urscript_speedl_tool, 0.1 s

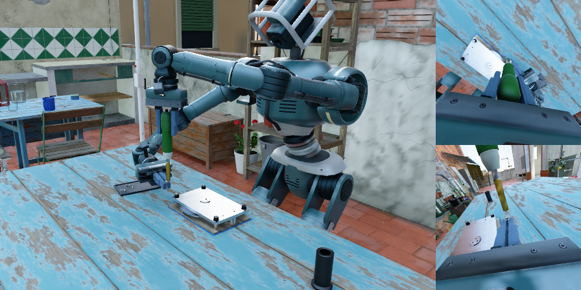R -157 468 1099, 50 13 -85, -86 1 -51, 3. L -144 290 1080, -1 100 -1, -94 0 34, 34. Base. Camera 567, 0 30 96, 100 -1 0

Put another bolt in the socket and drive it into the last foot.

speedl(in_tool([0.000, 0.000, 0.000, 0.00, 0.00, 0.00]), a=5) # right
rq_move(255) # right
speedl(in_tool([0.000, 0.000, 0.000, 0.00, 0.00, 0.00]), a=5) # left
rq_move(255) # left
set_base([0.000, 0.000, 0.00])
